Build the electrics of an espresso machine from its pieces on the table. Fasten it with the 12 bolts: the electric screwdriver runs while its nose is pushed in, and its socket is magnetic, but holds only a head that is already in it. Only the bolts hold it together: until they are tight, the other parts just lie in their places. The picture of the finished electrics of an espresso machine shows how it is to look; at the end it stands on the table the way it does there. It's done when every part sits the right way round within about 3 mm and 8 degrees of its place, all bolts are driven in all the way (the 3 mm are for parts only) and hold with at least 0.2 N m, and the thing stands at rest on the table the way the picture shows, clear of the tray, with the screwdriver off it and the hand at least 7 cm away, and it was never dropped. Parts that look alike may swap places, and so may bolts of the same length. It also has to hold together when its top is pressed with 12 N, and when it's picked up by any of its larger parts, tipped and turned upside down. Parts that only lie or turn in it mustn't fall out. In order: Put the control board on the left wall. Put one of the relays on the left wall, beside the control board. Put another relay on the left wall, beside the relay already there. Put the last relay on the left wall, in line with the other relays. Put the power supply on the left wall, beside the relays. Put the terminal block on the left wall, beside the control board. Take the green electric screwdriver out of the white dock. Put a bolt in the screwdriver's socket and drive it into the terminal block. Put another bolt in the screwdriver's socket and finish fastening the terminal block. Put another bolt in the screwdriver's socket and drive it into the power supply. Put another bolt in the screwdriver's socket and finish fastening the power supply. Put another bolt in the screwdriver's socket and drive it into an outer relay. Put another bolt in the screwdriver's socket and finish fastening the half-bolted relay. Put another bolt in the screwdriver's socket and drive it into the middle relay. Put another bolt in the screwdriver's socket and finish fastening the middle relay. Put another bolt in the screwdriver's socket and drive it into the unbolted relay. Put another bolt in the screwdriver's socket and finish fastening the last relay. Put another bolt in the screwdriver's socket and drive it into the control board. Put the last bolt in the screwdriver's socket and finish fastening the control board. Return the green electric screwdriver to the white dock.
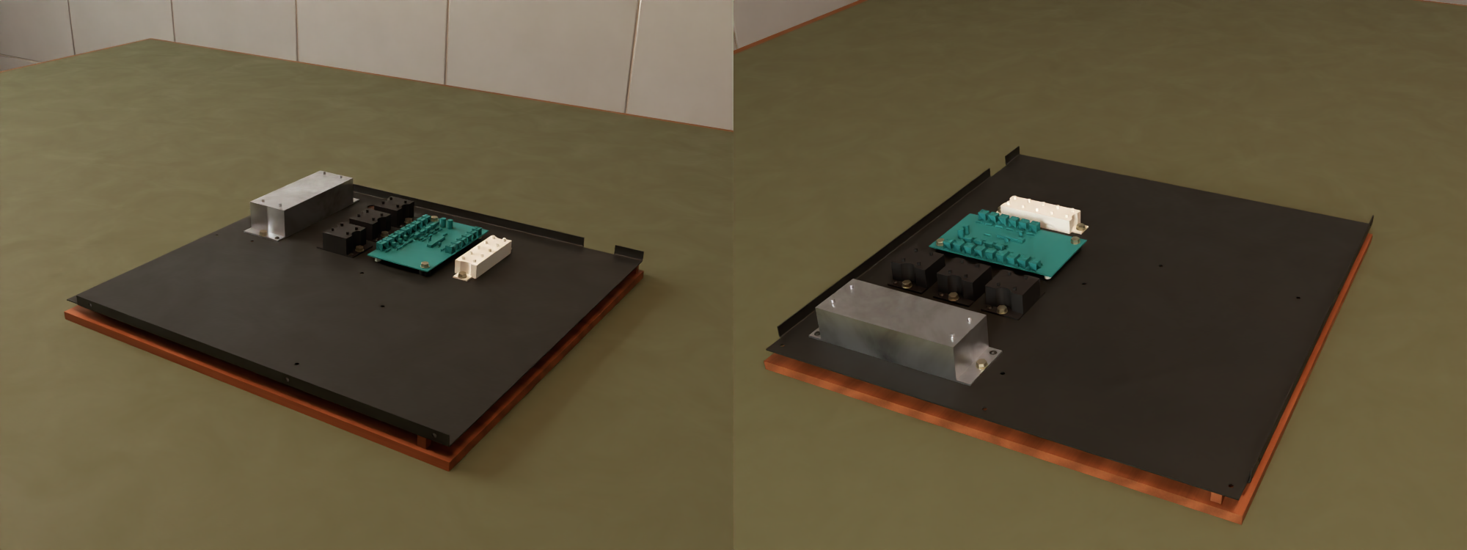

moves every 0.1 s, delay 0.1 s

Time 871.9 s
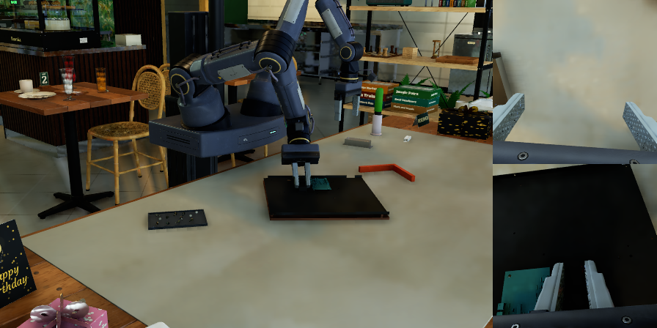C518 R542631607502571429400502499021e518533599 L591602711499600500434499425110e556479740

R499501501500500500500
hold
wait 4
R499501500500500500515
R499501500500500500508
hold
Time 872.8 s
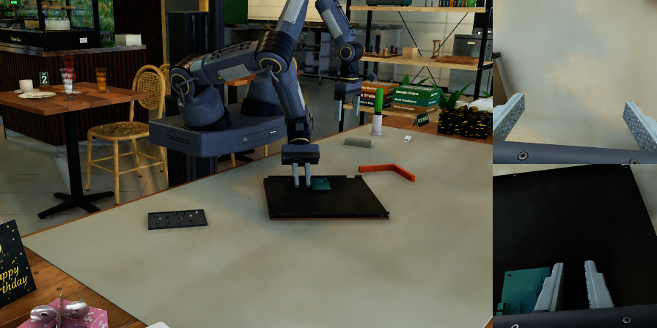C518 R542631607502570429400502499021e519533599 L591602711499600500434499425110e556479740

hold
hold
hold
hold
hold
hold
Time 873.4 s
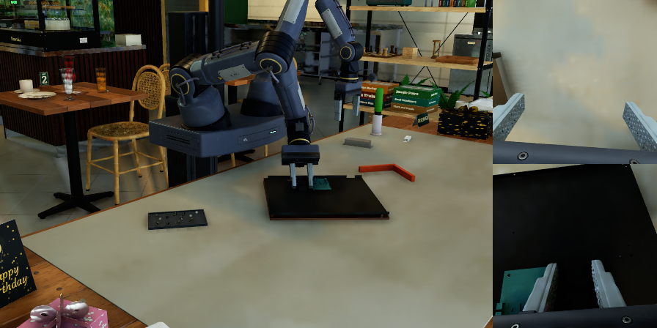C518 R542631607502570429400501499029e519534599 L591602711499600500434499425110e556479740

hold
R499499500
R499497500
R499495500
R499492500
R499489500
R499486500
